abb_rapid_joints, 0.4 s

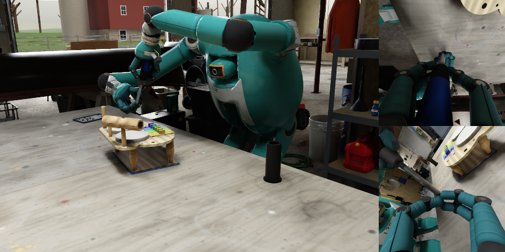R joints 47 57 -23 94 -51 69 -117, 472 -127 121, -8 95 -30, 66 -18 -73, 0, tips 0 -5 128, 12 6 130, -12 4 130. L joints 107 43 -61 97 -80 74 72, 475 -75 230, -2 -48 -88, 100 -10 3, 17, tips 0 18 145, 12 -18 146, -12 -16 147. Torso joints 415. Base. Camera 1105 1008 383, -59 -76 -26, -79 62 -3
T_ROB_R: MoveAbsJ [46.8,56.6,-23.1,93.9,-51.0,68.5,-117.2], vmax, fine, tool0;
T_ROB_R: g_MoveTo 0.0;
T_ROB_R: Set_thumb [0.0,-5.2,128.2];
T_ROB_R: Set_index [11.5,5.7,130.0];
T_ROB_R: Set_middle [-11.5,4.4,129.7];
T_ROB_L: MoveAbsJ [107.0,42.7,-60.9,96.9,-80.1,74.2,71.7], vmax, fine, tool0;
T_ROB_L: g_MoveTo 17.1;
T_ROB_L: Set_thumb [0.0,17.6,144.7];
T_ROB_L: Set_index [11.5,-17.6,145.8];
T_ROB_L: Set_middle [-11.5,-15.7,146.8];
Set_torso [414.9];
Set_base [0.0,0.0,0.0];

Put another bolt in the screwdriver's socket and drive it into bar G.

T_ROB_R: MoveAbsJ [46.8,56.7,-23.0,94.0,-51.0,68.4,-117.2], vmax, fine, tool0;
T_ROB_R: Set_thumb [0.0,-4.5,127.6];
T_ROB_R: Set_index [11.5,3.5,129.0];
T_ROB_R: Set_middle [-11.5,4.3,128.6];
T_ROB_L: MoveAbsJ [107.3,42.1,-60.9,96.4,-80.1,74.4,71.9], vmax, fine, tool0;
T_ROB_L: g_MoveTo 2.0;
T_ROB_L: Set_thumb [0.0,-7.4,131.8];
T_ROB_L: Set_index [11.5,8.4,133.7];
T_ROB_L: Set_middle [-11.5,2.2,139.5];
Set_base [0.0,0.2,0.0];
